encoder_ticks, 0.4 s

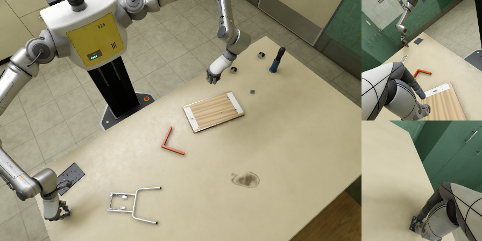R joints 33 74 -50 82 -136 52 -110, 604 -554 779, 0 0 -100, 79 -62 0, 0, tips 17 40 134, 19 58 136, 7 49 68, -11 47 60. L joints 64 89 -66 107 131 -64 -67, 534 379 998, 0 0 -100, 0 100 0, 4, tips 16 -36 134, 17 -66 135, 7 -47 80, -11 -43 71. Torso joints 726. Base. Camera 1043 -125 1894, -41 24 -88, 57 82 -5
2422,2893,1477,2984,505,2635,792,0,17,40,134,19,58,136,7,49,68,-11,47,60,2776,3059,1301,3265,3535,1316,1282,4,16,-36,134,17,-66,135,7,-47,80,-11,-43,71,726,0,0,2048

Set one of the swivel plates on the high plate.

2433,2913,1482,3004,531,2651,783,0,23,51,131,20,46,132,7,49,68,-11,46,61,2757,3088,1308,3261,3553,1305,1245,5,16,-36,134,17,-66,135,7,-47,80,-11,-43,71,726,0,0,2048
